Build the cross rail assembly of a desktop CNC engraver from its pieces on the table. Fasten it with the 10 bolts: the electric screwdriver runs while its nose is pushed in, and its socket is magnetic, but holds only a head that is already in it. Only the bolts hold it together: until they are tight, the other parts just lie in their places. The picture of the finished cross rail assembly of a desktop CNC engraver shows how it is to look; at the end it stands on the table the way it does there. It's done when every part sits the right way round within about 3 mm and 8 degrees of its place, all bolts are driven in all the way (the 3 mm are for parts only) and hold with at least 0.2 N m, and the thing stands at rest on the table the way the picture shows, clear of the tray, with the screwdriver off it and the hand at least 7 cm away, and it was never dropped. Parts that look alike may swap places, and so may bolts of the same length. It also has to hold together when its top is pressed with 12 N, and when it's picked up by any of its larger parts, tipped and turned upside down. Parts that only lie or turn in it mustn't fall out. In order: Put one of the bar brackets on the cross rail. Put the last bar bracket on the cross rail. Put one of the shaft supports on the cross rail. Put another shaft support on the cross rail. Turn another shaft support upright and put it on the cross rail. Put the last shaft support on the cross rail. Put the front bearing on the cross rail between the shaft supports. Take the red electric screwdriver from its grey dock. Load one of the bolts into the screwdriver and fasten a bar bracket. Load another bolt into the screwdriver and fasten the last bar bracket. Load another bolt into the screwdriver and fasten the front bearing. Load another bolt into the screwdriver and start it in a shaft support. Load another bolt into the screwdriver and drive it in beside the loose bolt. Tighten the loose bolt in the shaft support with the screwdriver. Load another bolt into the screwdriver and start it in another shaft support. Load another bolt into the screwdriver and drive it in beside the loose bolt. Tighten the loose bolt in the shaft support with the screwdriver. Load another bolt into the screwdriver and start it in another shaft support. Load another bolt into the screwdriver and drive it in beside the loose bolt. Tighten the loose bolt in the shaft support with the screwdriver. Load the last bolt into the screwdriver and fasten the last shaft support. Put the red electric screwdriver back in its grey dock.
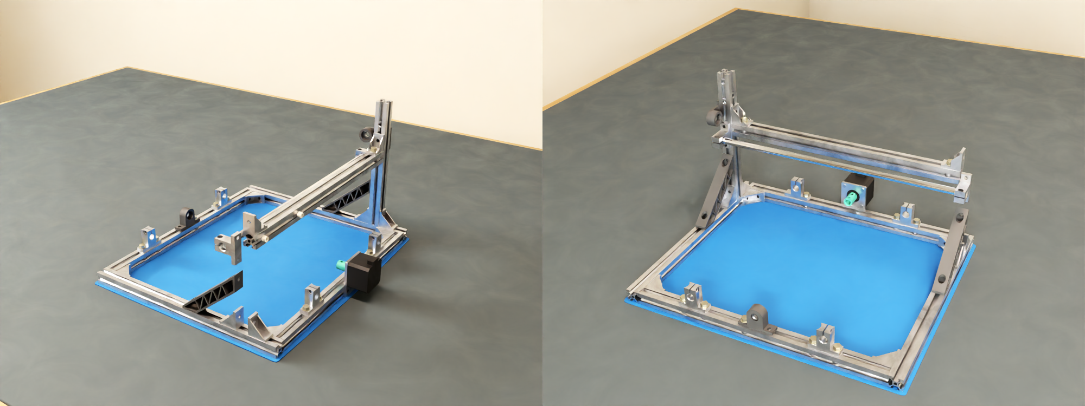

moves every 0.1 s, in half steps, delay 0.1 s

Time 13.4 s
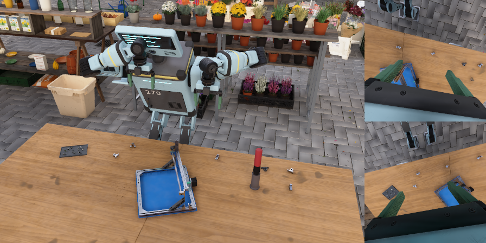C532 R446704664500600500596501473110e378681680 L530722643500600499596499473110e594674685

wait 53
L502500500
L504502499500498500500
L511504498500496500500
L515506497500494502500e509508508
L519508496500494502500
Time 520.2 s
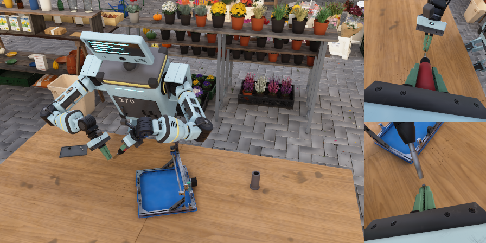C532 R405782614551578464442501419003e314753678 L428750598447576538559501581031e520736613

hold
hold
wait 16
L498498502
L491496504
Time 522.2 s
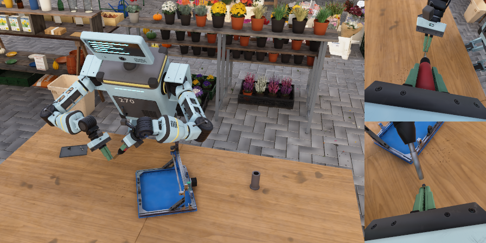C532 R404782614551578464441501419003e314753678 L428750598447576538559501581031e520736613

L486498507
L486502509
L488506508
L493506505
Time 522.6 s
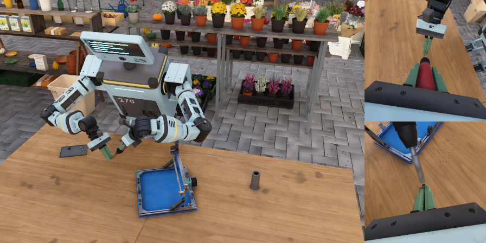C532 R404782614551578464441501419003e314753678 L425751600447576538559501581031e518737612

L495504503495506503500
R500498500 L495502503486518509500
L495502503481528515500
L498504500480530517500
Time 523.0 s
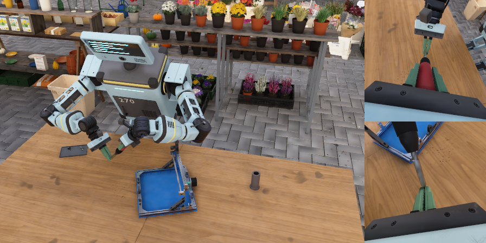C532 R404782614551578464441501419003e314753678 L424751600447576538566508575031e517737612

L498504498480530517500
L500504498478530516500e502500500
L502504500478528516500
L504504503479528514500
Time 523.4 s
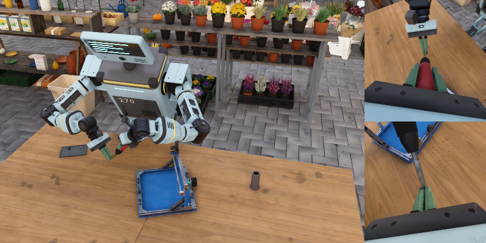C532 R404782614551578464441501419003e314753678 L425752600447576539579527556031e517738612

L501502504479528514500
L499498504479528514500
L497498504479530514500
L496498501479530514500
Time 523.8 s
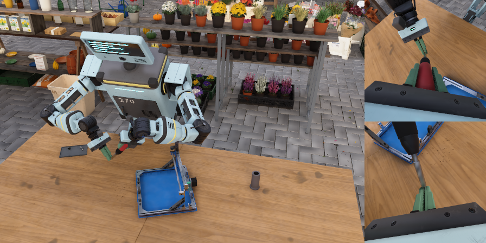C532 R404782614551578464441501419003e314753678 L425752600447576538585544530031e517739613

L496498499481530515500
L496500497481528515500
L498502498480528517500
L502502498480528517500
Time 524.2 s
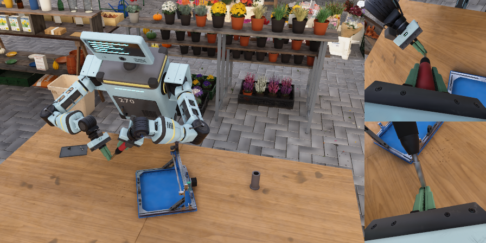C532 R404782614551578464441501419003e314753678 L424752600448576539583555503031e515740613

L502502500500498500500
L502504502531452476500
L500504502550422461500
L500502502556416456500
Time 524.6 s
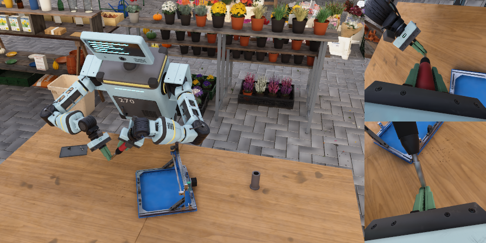C532 R404782614551578464441501419003e314753678 L425752600447575539585547525031e517740613

L498500502558416456500e509480498
L498500500558416456500
L498502500543436468500
L498504500520470483500
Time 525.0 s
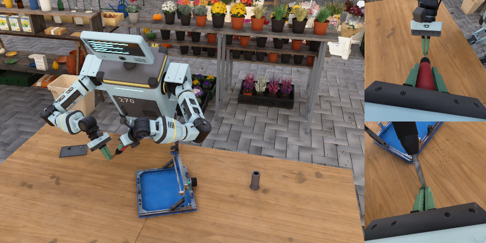C532 R404782614551578464442501419003e314752678 L424752600446575538558500582031e518737613

hold
hold
L500502502
hold
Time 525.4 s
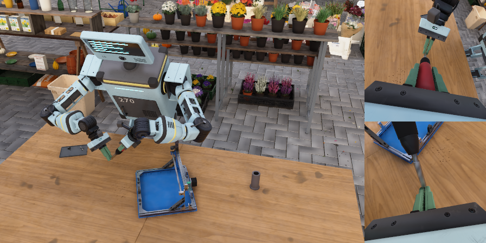C532 R404782614551578464441501419003e314752678 L424752600446575538552494585031e518736613

hold
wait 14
R500496500498500500515
R500498500498500500509
hold
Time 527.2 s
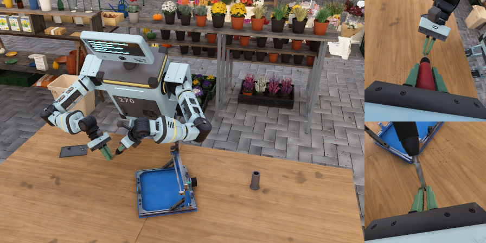C532 R404782614551578464442500419018e314752678 L424753600447576538552494585031e518737613

R495498503 L510486492498500500500
R488488508 L526474481499498496500
R471478523504504501500 L538464473491494482500
R448476545511508504500 L542462472479488463500
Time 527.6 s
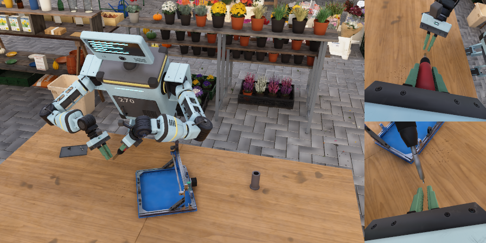C532 R401779616550578464441501420012e311751680 L429749597451580534549493587031e519732612

R431486562519516508500 L539464477469484451500
R423504569528524512500e457466544 L529472485468480447500e475424481
R419516572534530515500 L527492485466478446500e478416486
R417518571535534517500 L534512480463478450500e485412493
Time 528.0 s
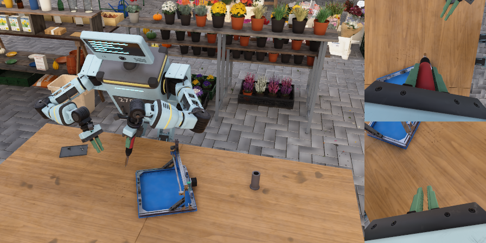C532 R383780632536589473426510434012e302744690 L437745592488599504532500595031e515716608

R418520574537536519500 L532524482472484464500e498434502
R421518572534538523500 L521528488
R422522574532538525500 L511526494e508496502
R422524576530538524500e479488537 L507514497500500498500
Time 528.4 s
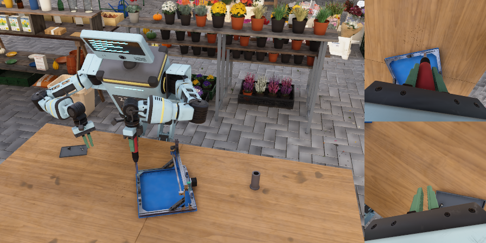C532 R368783646518597486411510456012e296739699 L441750590499600496528504596031e516708608

R422522574526536523500 L500496500
R430520568520530522500
R446528555513520515500
R465530532506512509500
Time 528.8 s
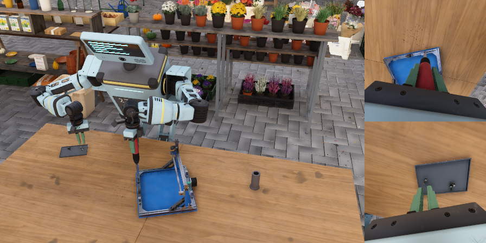C532 R352789660501600499402501479012e293736709 L441750590500600495528505596031e516707608

R482524517
hold
R498500502502500500500
hold
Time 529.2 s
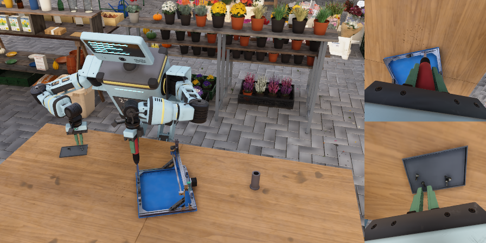C532 R351791662500600500402500480012e292736711 L441750590500600495528505596031e516707608

hold
hold
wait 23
L500502500
L500508500
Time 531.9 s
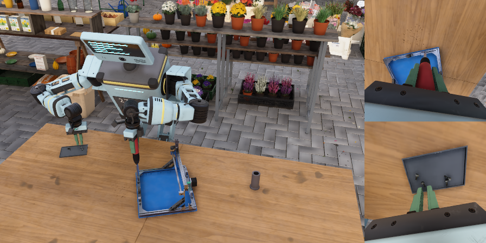C532 R351791662500600500402500480012e292736711 L441750590500600495528505596031e516708608

L500510500
L500510500
L498508500
L498508500
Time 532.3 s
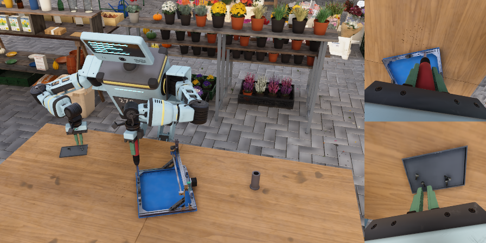C532 R351791662499600500402500480012e292736711 L441752590500600495528505596031e516709608

L500498500
hold
hold
hold
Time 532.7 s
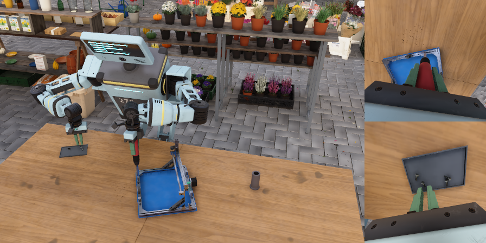C532 R351791662500600501402500480012e292736711 L441752590500600495528505596031e516709608

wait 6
L498496500
L498494500
hold
L500496500
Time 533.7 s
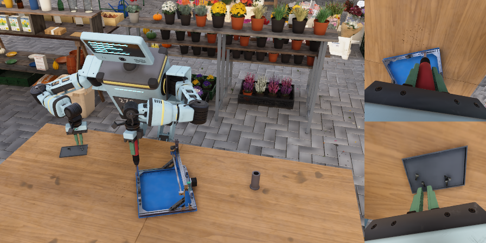C532 R351791662500600500402500480012e292736711 L441752590500600495528505596031e516709608

L498500500
L498506500
L500510502
L500498500
L500498500
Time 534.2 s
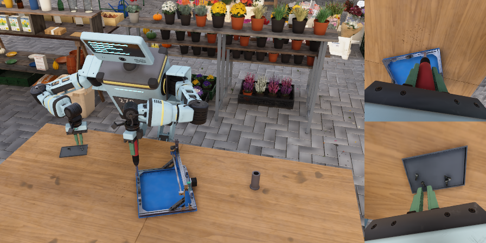C532 R351791662500600500402500480012e292736711 L441752590500600494528505596031e515709608

hold
hold
hold
hold
hold
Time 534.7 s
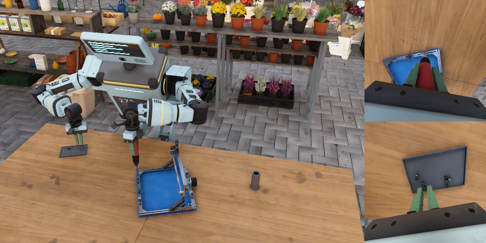C532 R351791662500600500402500480012e292736711 L441752590500600495528505596031e515709608

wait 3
L500496502
L500494502
hold
L500498500
L500504500
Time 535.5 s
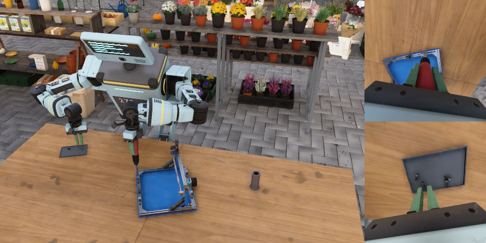C532 R351791662500600500402500480012e292736711 L441752590500600495528505596031e515709608

L500508500
L502508500
L500498500
hold
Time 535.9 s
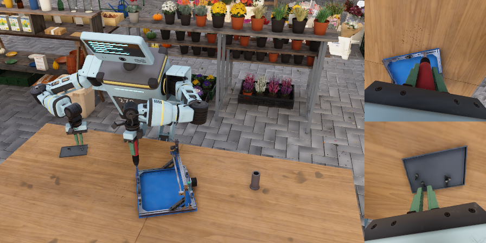C532 R351791662500600500402500480012e292736711 L441752590500600495528505596031e516709608

hold
hold
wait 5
L502496500
hold
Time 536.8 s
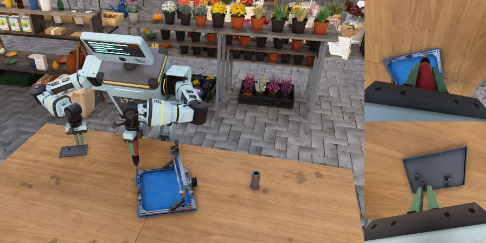C532 R351791662500600500402500480012e292736711 L441752590500600495528505596031e516709608

L502494502
L500496502
L500502500
L500508500
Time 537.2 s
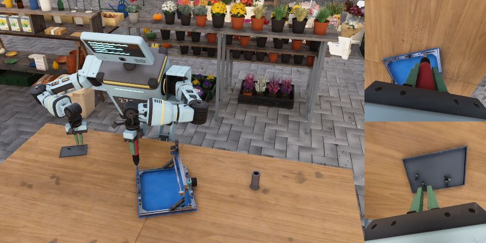C532 R351791662500600500402500480012e292736711 L441752590500600495528505596031e516709608

L500510500
L500508500
L500508500
L500510502
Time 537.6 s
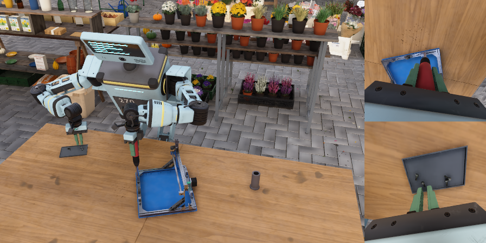C532 R351791662500600500402500480012e292736711 L441754590500600495528505596031e516710608

L500510502
L500498500
hold
hold
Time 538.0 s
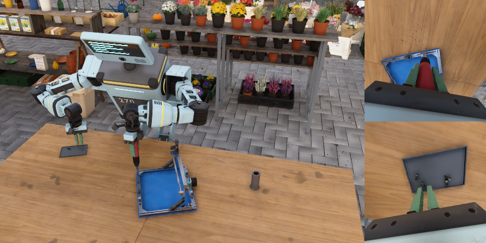C532 R351791662500600501402500480012e292736711 L441754590500600495528505596031e516710608

hold
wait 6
L500500502
L501500504
hold
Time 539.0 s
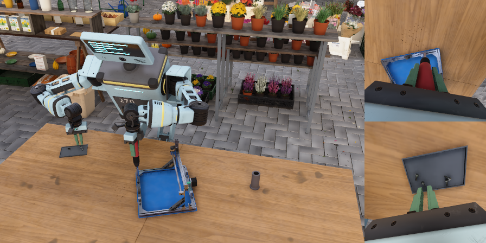C532 R351791662500600500402500480012e292736711 L441754590500600495528505596031e516710608

L497500504
L496500501
L494502499
L499500496
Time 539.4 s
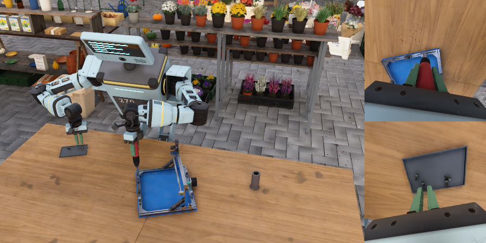C532 R351791662499600500402500480012e292736711 L441754590501600494528505596031e515710608

L501500496
L505500497
L504500499
L504500503
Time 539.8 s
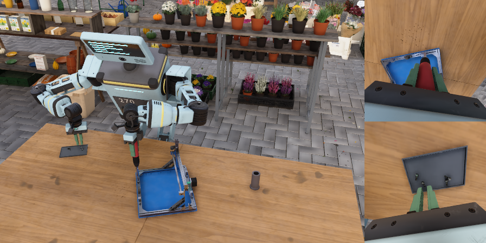C532 R351791662500600500402500480012e292736711 L441754590500600495528505596031e516711608

L501500504
L500500502
L498500500
hold
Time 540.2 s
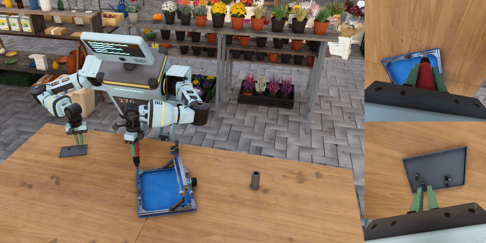C532 R351791662500600500402500480012e292736711 L441754590500600495528505596031e516711608

hold
hold
hold
Le484574497
hold
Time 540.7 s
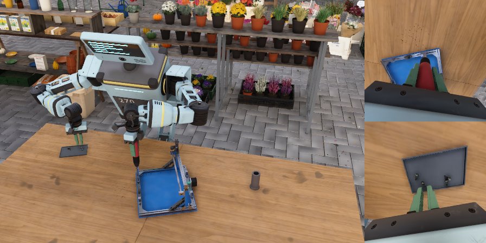C532 R351791662500600500402500480012e292736711 L441754590500600494528505596031e515716608

hold
L500502500
L500504500e502494500
L500510500
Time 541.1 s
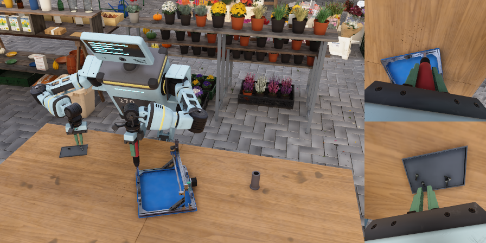C532 R351791662499600500402500480012e292736711 L441755590500600495528505596031e514719608

L500514500e508492502
L500514500
L500512500
hold
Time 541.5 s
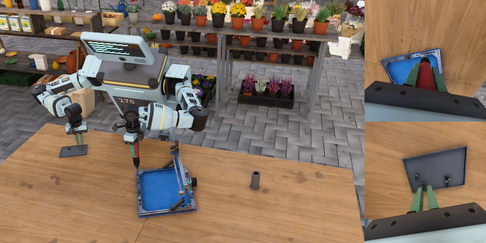C532 R351791662500600500402500480012e292736711 L441756590500600494528505596031e515718608

hold
hold
hold
L500508500
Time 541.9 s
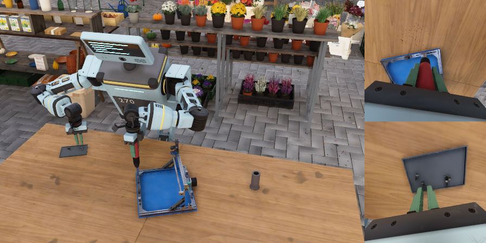C532 R351791662500600500402500480012e292736711 L441756590500600494528506596031e515718608

L500500500
L500494500
hold
hold
